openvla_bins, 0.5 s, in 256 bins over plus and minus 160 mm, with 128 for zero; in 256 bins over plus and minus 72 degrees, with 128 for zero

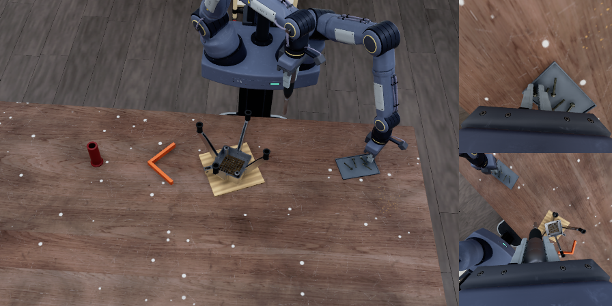R 190 -229 1670, -3 59 81, -59 64 -49, 31. L 544 18 2036, -2 59 81, -64 61 -47, 9. Base. Camera 1661, 2 -59 -81

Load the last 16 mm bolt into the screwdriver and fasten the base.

128 128 128 128 128 128 0 122 129 128 128 128 128 22 128 128 128
